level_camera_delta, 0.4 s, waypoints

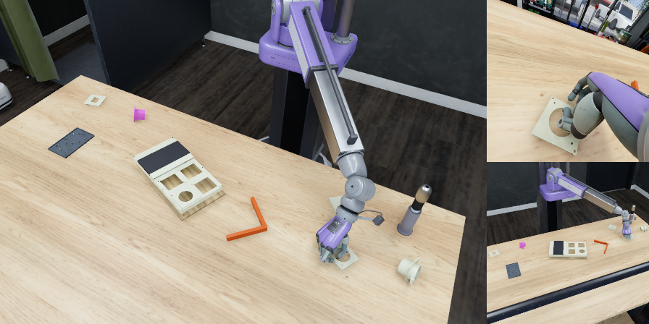R 282 1014 601, 15 96 -24, -86 1 -52, 2, tips 17 32 104, 18 63 105, 6 36 87, -9 31 79, -18 32 70. Base. Camera 1021, 1 71 71, 100 -1 0

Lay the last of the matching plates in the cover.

R499505499500500500499t500500500i500500500m499501500r500500499l500500500
